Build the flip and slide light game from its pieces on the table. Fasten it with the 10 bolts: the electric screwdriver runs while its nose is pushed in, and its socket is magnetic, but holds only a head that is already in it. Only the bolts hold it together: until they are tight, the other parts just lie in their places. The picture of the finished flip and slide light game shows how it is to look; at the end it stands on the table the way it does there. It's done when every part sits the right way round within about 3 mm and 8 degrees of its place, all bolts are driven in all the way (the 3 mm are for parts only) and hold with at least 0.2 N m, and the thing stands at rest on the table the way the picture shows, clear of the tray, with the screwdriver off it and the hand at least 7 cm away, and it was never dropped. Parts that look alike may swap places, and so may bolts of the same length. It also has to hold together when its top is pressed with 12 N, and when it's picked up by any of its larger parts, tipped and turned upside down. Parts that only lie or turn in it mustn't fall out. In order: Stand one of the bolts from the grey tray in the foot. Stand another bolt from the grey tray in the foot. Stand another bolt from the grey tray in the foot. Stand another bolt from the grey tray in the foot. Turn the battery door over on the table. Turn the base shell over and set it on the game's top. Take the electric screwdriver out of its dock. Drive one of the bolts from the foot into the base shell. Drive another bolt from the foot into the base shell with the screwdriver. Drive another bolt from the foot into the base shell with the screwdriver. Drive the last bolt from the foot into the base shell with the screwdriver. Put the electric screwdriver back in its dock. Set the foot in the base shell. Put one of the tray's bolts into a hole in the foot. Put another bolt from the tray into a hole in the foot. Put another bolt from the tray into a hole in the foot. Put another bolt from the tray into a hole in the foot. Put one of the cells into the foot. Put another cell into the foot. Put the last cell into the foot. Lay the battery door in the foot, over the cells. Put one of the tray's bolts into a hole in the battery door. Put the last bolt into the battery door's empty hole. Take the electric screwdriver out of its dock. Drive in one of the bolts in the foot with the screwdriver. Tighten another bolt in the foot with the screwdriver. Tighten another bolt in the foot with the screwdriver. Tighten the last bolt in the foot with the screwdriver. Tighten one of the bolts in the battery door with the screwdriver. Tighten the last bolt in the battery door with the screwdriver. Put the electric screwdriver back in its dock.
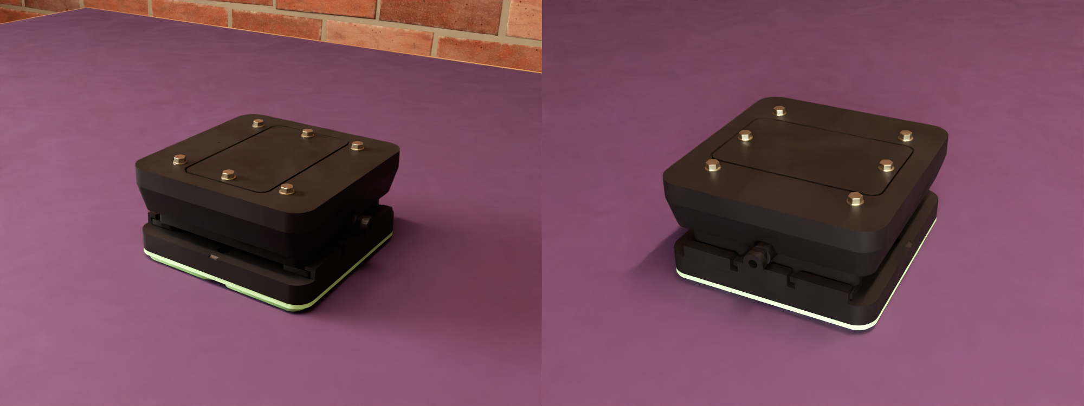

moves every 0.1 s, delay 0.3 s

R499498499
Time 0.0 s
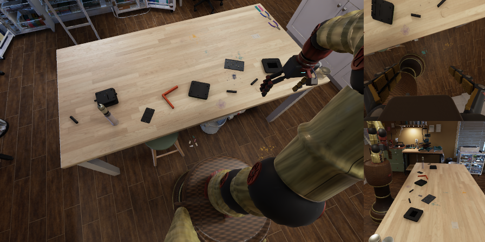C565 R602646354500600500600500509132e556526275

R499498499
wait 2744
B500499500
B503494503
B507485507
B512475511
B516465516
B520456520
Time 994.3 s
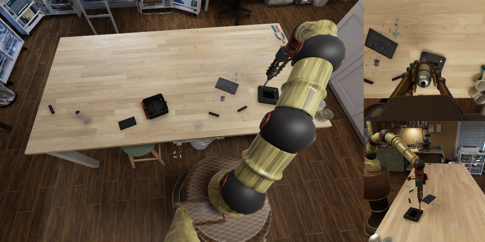C565 R634691417500600500599500513032e587578333

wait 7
R499494499
R499489499
R495480498
R487471496501502500500
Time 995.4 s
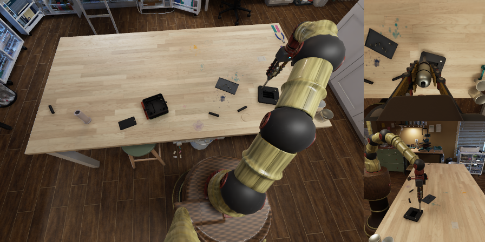C565 R634691417500600500599500513032e587578332

R473468494501505500500
R459474491500507500500
R448484489499509500500
R443491489499509501500
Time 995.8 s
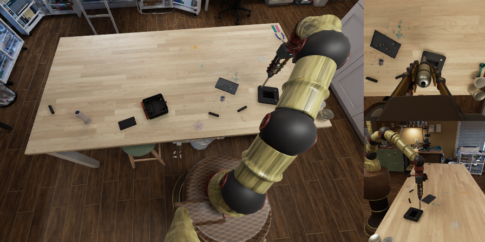C565 R629682416500600501600500510032e583570329

R443492490500509501500
R445494490500510501500
R445494490500510501500
R444496489499510501500
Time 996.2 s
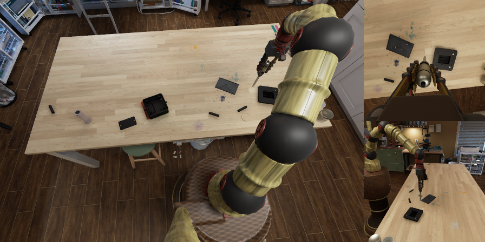C565 R607678412501600501600499497032e572560324

R444497489499509501500
R444499489499509501500
R445499490500510501500
R445497491500510501500
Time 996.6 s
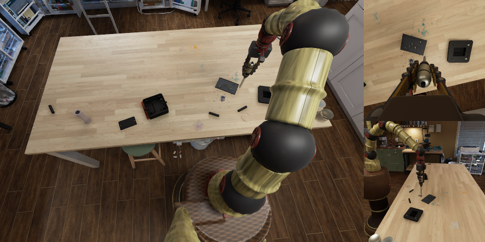C565 R585677408501600501599499483032e561554320

R445496490500509501500
R446496490500509501500
R446497489500510501500
R445497491500510501500
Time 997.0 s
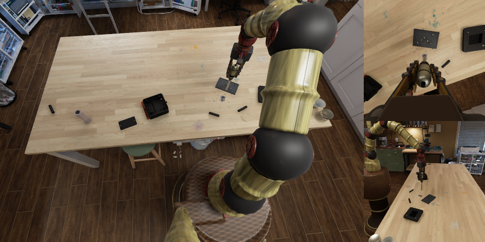C565 R563677405501600501595500470032e551550317

R445497490500509501500
R444496489500509501500
R444497487500510501500
R444497487500510501500
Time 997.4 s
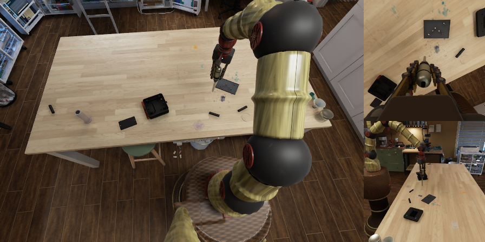C565 R540677402501600501590500457032e542548314

R445497488500509501500
R446497490500509501500
R447497490500510501500
R447498490500510501500
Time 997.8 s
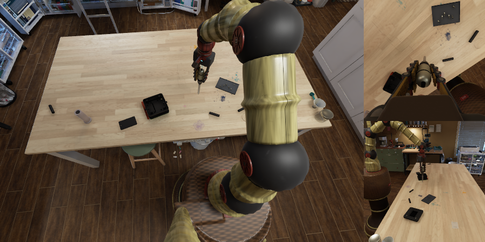C565 R517676397501600501583500445032e533546311

R447498490500509501500
R447499490500509501500
R446499490500510501500
R446499490500510501500
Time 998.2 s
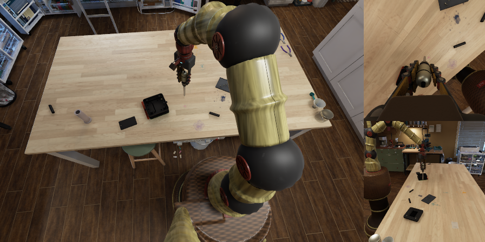C565 R495676393501600501575500434032e523547310

R445499490501509501500
R446499490501509501500
R447499489501509501500
R448499489500510501500
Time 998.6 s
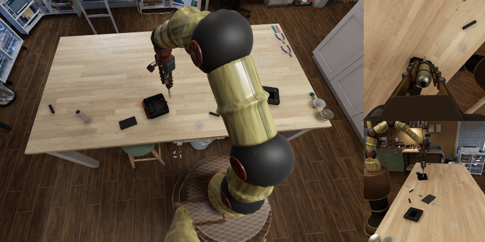C565 R472677390502600501565500424032e513550310

R450499490500509501500
R454499492500508501500
R467500494500506501500
R483501496
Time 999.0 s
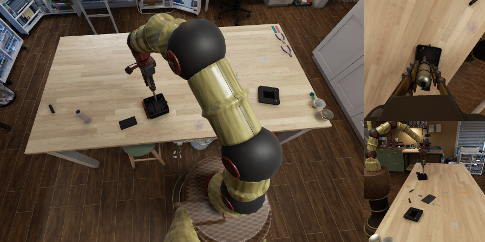C565 R453678386502600502555500417032e505553310

R496500499
R500499500
R500499500
R499499499
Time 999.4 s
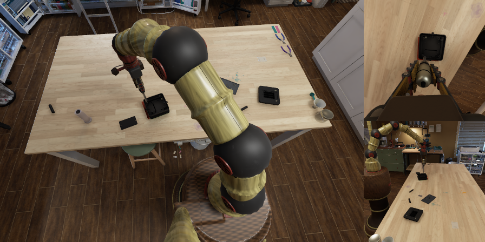C565 R441679384502600502550501413032e499556311

R499498499501501500500
hold
R502497499500500501500
hold
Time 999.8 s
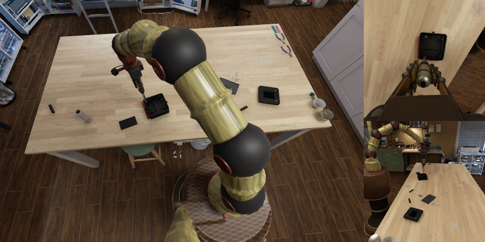C565 R440680385501600502550501413032e498557311

hold
hold
hold
hold
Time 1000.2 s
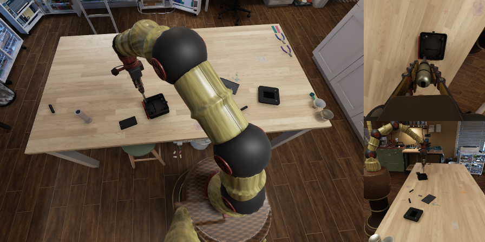C565 R440680385501600502549501413032e498557311

R501497499
hold
hold
hold
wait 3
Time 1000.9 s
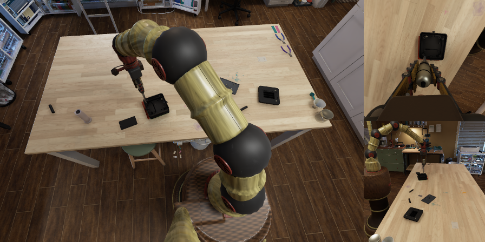C565 R440680385501600502549501413032e498557311

hold
hold
hold
hold
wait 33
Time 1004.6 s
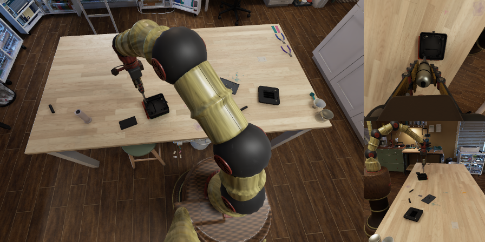C565 R440680385501600502549501413032e498557311

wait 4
R502500499
R503504499
R503508499
R502508499
R502505499
hold
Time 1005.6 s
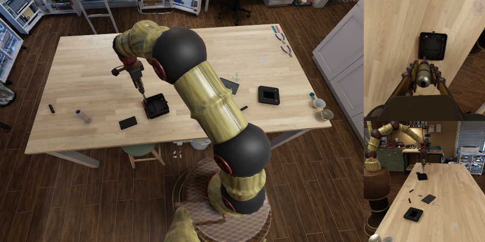C565 R441681385501600502549501413032e498557311

hold
hold
hold
hold
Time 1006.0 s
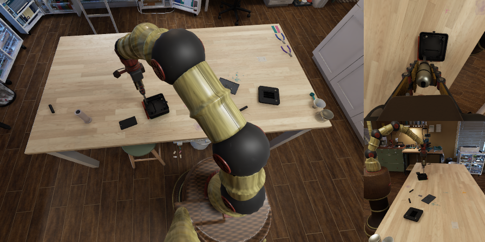C565 R441684385501600502549501413032e497559312

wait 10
R501499499
R501501499
R501501499
hold
R500498499
hold
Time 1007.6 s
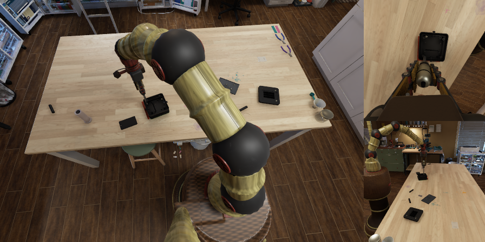C565 R441685385501600502549501413032e497559313

hold
R501498498
hold
R502498498
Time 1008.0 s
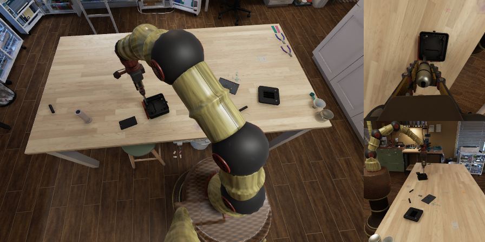C565 R441685385501600502549501413032e497559313

R503497499
R503497500
R501497500
R500498500
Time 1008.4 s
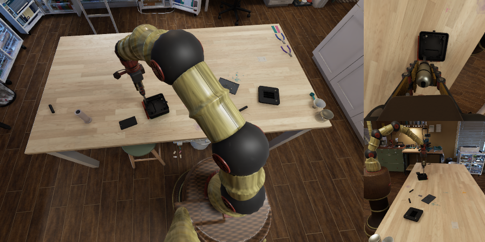C565 R441686385501600502549501413032e497559312

hold
R500498499
hold
hold
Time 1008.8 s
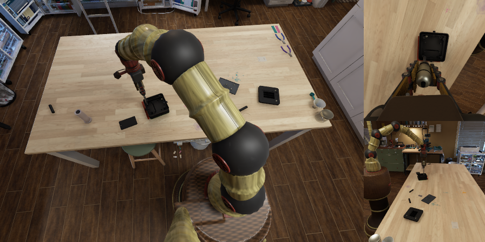C565 R441686385501600502549501413032e497560313

hold
hold
hold
hold
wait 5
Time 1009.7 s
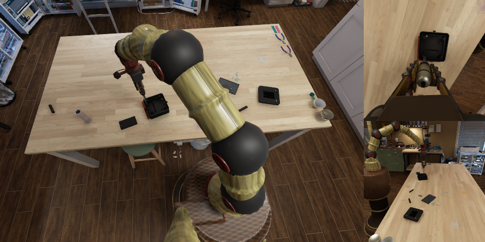C565 R440686385501600502549501413032e496560313

hold
hold
hold
hold
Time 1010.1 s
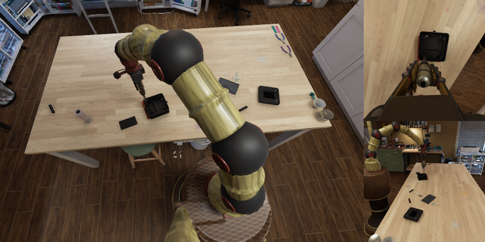C565 R440686385501600502549501413032e496560313

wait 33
R502499499
hold
hold
R502499498
hold
R502499497
hold
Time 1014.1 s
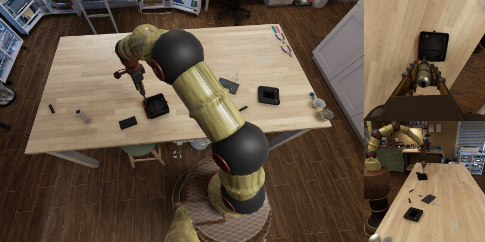C565 R441686385500600502549501413032e497560313

R502499498
R502499499
R502499500
hold
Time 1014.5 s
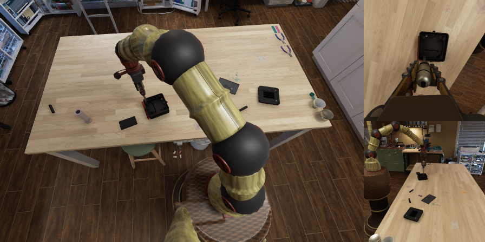C565 R441686385500600502549502413032e497559313

R501496500
R500496500
hold
hold
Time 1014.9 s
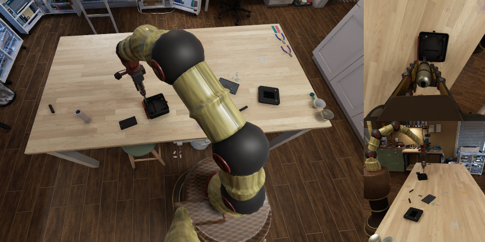C565 R441687385500600502549501413032e497559312

R500497499
R501497498
hold
hold
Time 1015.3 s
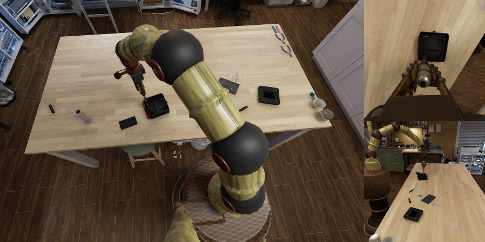C565 R441686385501600502549501413032e497560313

hold
hold
hold
hold
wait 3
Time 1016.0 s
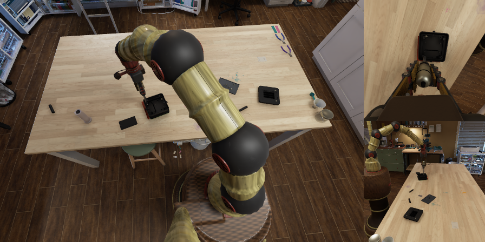C565 R441686385501600502549501413032e497560313

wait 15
R501498499
R502499499
R502500499
R502501499
R501501499
R501501499
R501497499
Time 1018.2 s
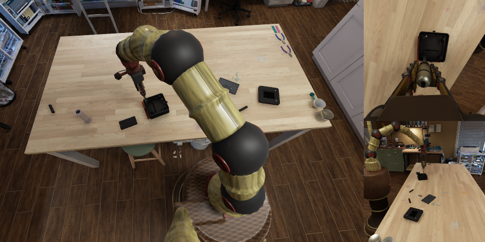C565 R441687385501600502549501413032e497560313

hold
hold
hold
hold
